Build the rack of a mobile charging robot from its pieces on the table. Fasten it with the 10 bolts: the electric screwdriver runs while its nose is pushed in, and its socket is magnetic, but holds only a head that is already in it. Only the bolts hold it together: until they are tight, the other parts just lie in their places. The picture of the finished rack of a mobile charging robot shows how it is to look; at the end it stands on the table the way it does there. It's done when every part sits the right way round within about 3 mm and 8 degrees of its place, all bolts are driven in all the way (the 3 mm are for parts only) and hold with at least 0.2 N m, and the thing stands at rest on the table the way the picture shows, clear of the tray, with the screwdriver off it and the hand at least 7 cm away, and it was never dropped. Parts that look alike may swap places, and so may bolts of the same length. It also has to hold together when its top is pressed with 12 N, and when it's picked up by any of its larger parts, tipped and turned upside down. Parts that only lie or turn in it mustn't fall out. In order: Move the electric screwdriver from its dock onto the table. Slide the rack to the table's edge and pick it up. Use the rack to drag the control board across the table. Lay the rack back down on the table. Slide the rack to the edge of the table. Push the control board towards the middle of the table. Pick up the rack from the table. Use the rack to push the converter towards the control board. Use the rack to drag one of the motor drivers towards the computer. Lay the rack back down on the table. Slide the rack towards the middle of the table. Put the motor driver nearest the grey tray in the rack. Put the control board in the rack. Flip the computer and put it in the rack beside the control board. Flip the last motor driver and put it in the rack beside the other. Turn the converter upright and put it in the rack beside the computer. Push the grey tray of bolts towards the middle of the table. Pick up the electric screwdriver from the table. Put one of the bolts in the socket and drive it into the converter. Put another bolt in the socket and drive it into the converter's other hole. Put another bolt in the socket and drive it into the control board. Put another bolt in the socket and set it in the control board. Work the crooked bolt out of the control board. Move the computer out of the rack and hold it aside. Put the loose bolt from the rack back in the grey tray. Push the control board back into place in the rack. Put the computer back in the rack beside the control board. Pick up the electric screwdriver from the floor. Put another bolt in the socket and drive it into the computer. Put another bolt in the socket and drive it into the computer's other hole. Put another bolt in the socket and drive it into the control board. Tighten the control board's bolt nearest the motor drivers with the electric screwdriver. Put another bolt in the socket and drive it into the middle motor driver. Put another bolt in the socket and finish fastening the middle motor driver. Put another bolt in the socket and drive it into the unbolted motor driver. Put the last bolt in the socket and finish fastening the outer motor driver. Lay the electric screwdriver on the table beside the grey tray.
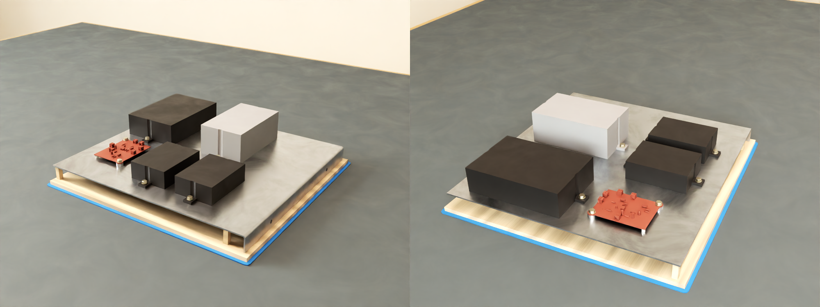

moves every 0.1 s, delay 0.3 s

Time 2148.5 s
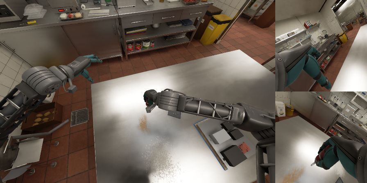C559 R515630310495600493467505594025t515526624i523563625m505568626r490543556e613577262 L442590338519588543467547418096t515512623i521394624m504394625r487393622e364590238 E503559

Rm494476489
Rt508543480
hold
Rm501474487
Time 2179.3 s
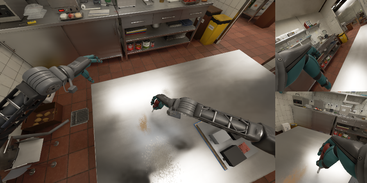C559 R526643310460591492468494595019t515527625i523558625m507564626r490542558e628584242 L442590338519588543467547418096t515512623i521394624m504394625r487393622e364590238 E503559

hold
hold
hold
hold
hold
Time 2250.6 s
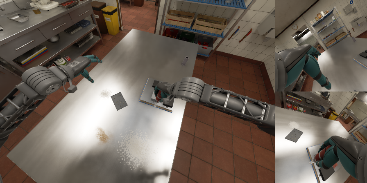C559 R531616312497599490467508594027t515526624i524568625m505568626r489543556e624571254 L444590339519588543467547418096t515512623i520394624m504402626r487398622e365590238 E503559

Lr501506474
Lm500502493
Lm500500496r500500496
Rt502530489
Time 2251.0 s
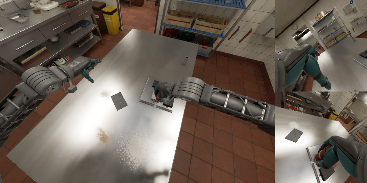C559 R531616312497599490467508594027t515526624i524568625m505568626r489543556e624571254 L444590339519588543467547418072t515512623i516394624m506456580r490459573e365590238 E503559

hold
hold
hold
E499500
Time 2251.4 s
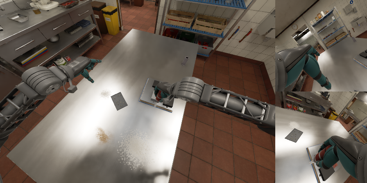C559 R531616312497599490467508594027t514526624i524568625m505568626r489543556e624571254 L444590339519588543467547418072t515512623i515394624m506456575r490459567e365590238 E503559

E494498
E491497
hold
hold
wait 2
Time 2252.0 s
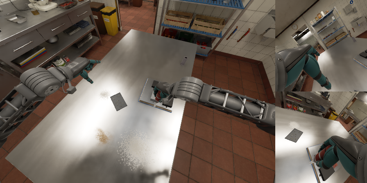C559 R530616312497599490466508594027t514526624i524568625m505568626r489543556e623571255 L443590338519588543467547418072t515512623i515394624m506456575r490459567e365591237 E502559

hold
hold
hold
hold
hold
Rt503530489
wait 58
Ri498483495
hold
hold
hold
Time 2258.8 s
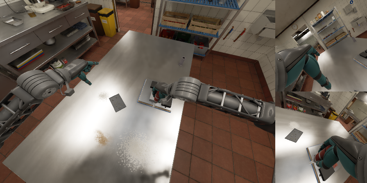C558 R529616313497599490464508593027t514526624i524568625m505568626r489543556e623571258 L440590337518588543469547417072t515512623i515394624m506456575r490459567e365591234 E501558

hold
hold
Rt504530489
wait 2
Rm501485494
hold
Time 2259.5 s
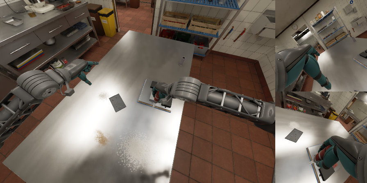C558 R529616313497599490464508593027t514526624i524567625m505568626r489543556e623571258 L441590337518588543469547417072t515512623i515394624m506456575r490459567e365591234 E501558

hold
hold
hold
hold
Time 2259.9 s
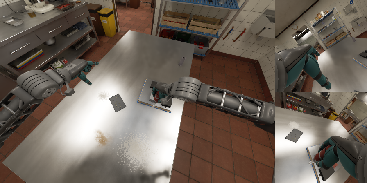C558 R529616313497599490464508593027t515526624i524567625m507568626r489543556e623571258 L440590337518588543469547417072t515512623i515394624m506456575r490459567e365591234 E501558

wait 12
Rt504531489
hold
hold
hold
Rm499485494 L501504500499502501500t500484501i500511501
L502512499498505502500t500483500i500511502
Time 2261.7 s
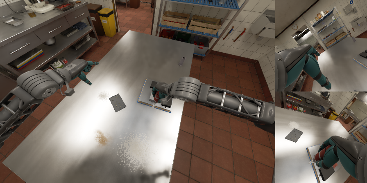C558 R529616313497599490464508593027t515526624i525567625m507568626r489543556e623571258 L440590337518588543469547417072t515512623i515394624m506456575r490459567e365591234 E501558

L505522499497509504500t500486497i500513500
L507532499495513506500t500491491i500513490
L509539499494515508500t501489484i500512487
L509541498493516508500t501490486i501511484
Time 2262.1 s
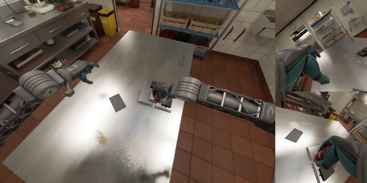C558 R529616313497599490464508593027t515526624i525567625m507568626r489543556e623571258 L441594336518590541464545418051t515497624i515405625m506456575r490459567e365591234 E501558

L509542497493517508500t501488491i501510491
L509542497493517508500t501489497i501510496
L509542498493517508500t501488499i501510499
L510542498493517508500i502512500
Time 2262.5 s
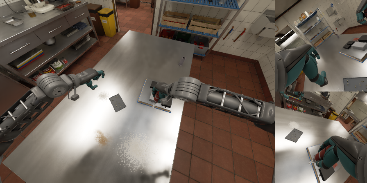C558 R529616313498599490464508593027t515526624i525567625m507568626r489543556e623571258 L444610335515594529443533424030t516484608i516422610m506456575r490459567e367593235 E501558

Rt504531489 L510542498493516508500i501511500
L510542498493516508500t500497500i500505500
L509542499493517508500t500495500i500503500
L510543498493517509500t500502500i501502499r500500499
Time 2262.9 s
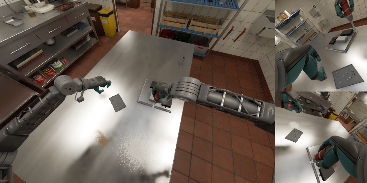C558 R529616313498599490464508593027t515526624i525567625m507568626r489543556e623571258 L448628334510598516423518438010t517471606i518436608m506456575r490459567e371598240 E501558

L510543498493517509500t500502499i501505498m500500498r500500498
L510541498493516508500t500499498i501507497m500500497r500500497
L508540497494514507500m500500497r500500497
L506539496496510505500t500496499m500500497r500500497
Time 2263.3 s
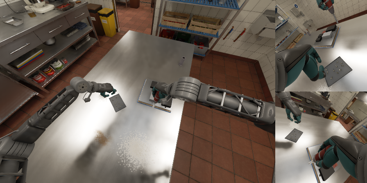C558 R529616313498599490464508593027t516526624i525567625m507568626r489543556e623571258 L452645332501600505410503457006t517469606i519440608m506456575r490459566e378604247 E501558

L504536496498506503500t500497499m500500497r500500497
L502531496t500498502i499494503m500500502r500500503
L501521497m500501504
L500510499i499495502
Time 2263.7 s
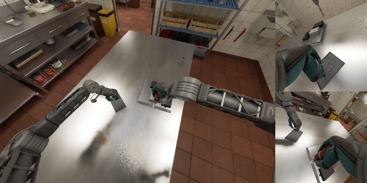C558 R529616313498599490464508593027t516526624i525567625m507568626r489543556e623571258 L454662331492600498404492474000t517466605i519446605m506456570r490459562e386609253 E501558

Lm500500502
hold
hold
hold
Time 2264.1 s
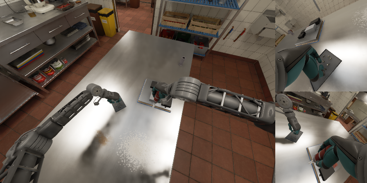C558 R529616313498599490464508593027t516526624i525567625m507568626r489543556e623571258 L455669330492600498403492476001t517465607i518441608m506457574r490459566e388612252 E501558

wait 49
L500504497501500498500
L501511492501500495500
L501516489501500493500e493505487
L501517489502500493500
L501515493502500495500
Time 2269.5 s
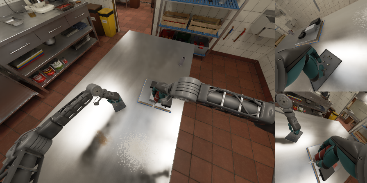C558 R529616313497599490464508593027t516526624i525567625m507568626r489543556e623571258 L455669330493600499403493475001t517465607i518441608m506457574r490459566e388612252 E501558

L501513497
L501508500
hold
Rt504531489 L500501500
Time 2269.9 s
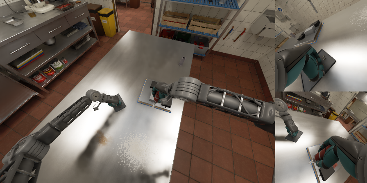C558 R529616313497599490464508593027t516526624i525567625m507568626r489543556e623571258 L456676325502600501403502475001t517465607i518441608m506457574r490459566e386615247 E501558

hold
Lt500501500
hold
hold
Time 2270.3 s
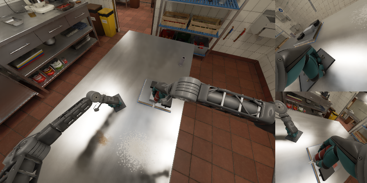C558 R529616313497599490464508593027t516526624i525567625m507568626r489543556e623571258 L456678325502600501403502475001t517465607i518441608m506457574r490459566e386615246 E501558

Lt500498500i500504500
L500500500t500496500i500505500
L500499500i501505500
Li501505500
hold
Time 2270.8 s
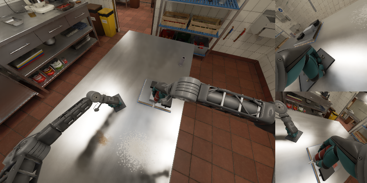C558 R529616313497599490464508593027t516526624i525567625m507568626r489543556e623571258 L456678325502600501403502475000t517464606i518442608m506457574r490459566e386615246 E501558

Lt500497500
Lt500499500i500502499
Lt500499499i500503498
Lt501497498i501505497m500500497r500500498
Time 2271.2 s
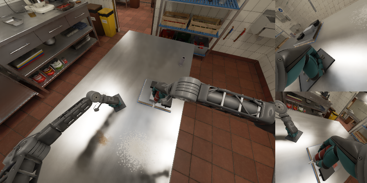C558 R529616313497599490464508593027t516526624i525567625m507568626r489543556e623571258 L456678325502600501403502475000t517461606i519448608m506457574r490459566e386615246 E501558

Lt501496497i501506496r500500497
Lt501494497i501507496m500500497
Lm500500497r500500497
Lm500500497r500500497
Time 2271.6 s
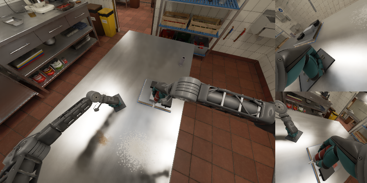C558 R529616313497599490464508593027t516526624i525567625m507568626r489543556e623571258 L456678325502600501403502475000t518461606i519448608m507457573r490459565e386615246 E501558

Lm500500497
Lm500500497r500499497
Lm500500497
L500499500t500495497i501505496m500500497r500499497
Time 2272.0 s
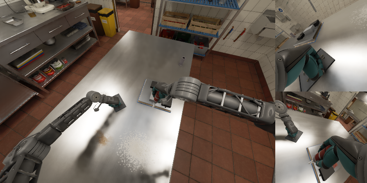C558 R529616313497599490464508593027t516526624i525567625m507568626r489543556e623571258 L456678325502600501403502475000t518461606i519449608m507457569r490459561e386615246 E501558

L500496500i501505497m500500497
L500493501t500496498m500499498r500499498
L500490501i501504497
L500490500t500497498
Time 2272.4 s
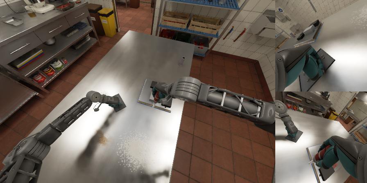C558 R529616313497599490464508593027t516526624i525567625m507568626r489543556e623571258 L456677325502600501403502475000t517461606i519448608m507457565r490458557e386615246 E501558

L500494500r500500501
L500498500m500500501
Li500503498
Lr500500501
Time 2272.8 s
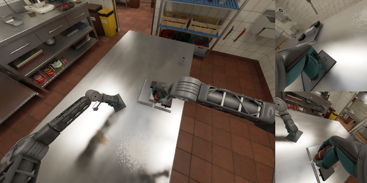C558 R529616313497599490464508593027t516526624i525567625m507568626r489543556e623571258 L456674325502600501403502475000t517461606i519448608m507456564r490457556e385614246 E501558

Lm500500501
Lr500501501
hold
Lm500500501
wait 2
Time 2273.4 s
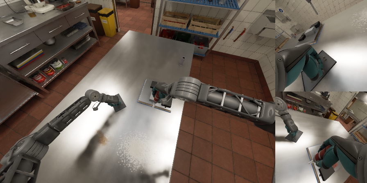C558 R529616313497599490464508593027t516526624i525567625m507568626r489543556e623571258 L456674325502600501403502475000t517461606i519448608m507456565r490458558e385614246 E501558

hold
hold
hold
Lt500497499
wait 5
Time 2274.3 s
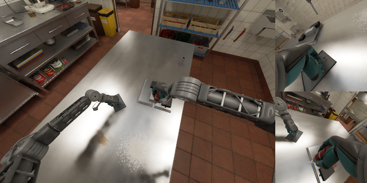C558 R529616313497599490464508593027t516526624i525567625m507568626r489543556e623571258 L456674325502600501403502475000t517461606i519448608m507456566r490458558e385614246 E501558

hold
hold
hold
hold
hold
hold
hold
hold
hold
Rt503531488
hold
hold
Rt503530489
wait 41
R499506501499500501500 L500500495500503500500
R498516501498500502500 L501500485501509500500
R496528502495499505500 L502500476502514500500
R493536503493499507500 L502500470503517499500
R489534504490499509500 L502500469503519499500
R486524504488499511500 L502500468502519499500
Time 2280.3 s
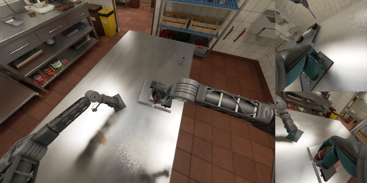C558 R528621313496599488464510593027t516526624i525567625m507568626r489543556e623572258 L456674321502600502401502483000t517461606i519448608m507456566r490458558e384614245 E501558

R484515504487499513500 L503500469502519499500
R483513504487499514500 L503500469502519499500
R481512503487499514500e491512506 L502501468502519499500
R481511502487499514500 L501500468502519500500
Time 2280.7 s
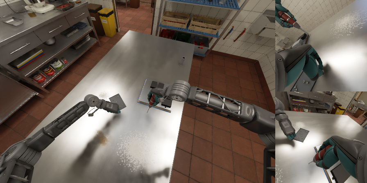C558 R523633314482595473460518590027t516526624i525567625m507568626r489543556e621579259 L457674309504600505401504509000t517461606i519448608m507456566r490458558e381613241 E501558

R480511502487499513500 L501500468503520500500
R480513502487499513500 L503500469503519499500
R478514501487499513500 L503501469502519499500
R478516500487499514500 L502501469502519499500
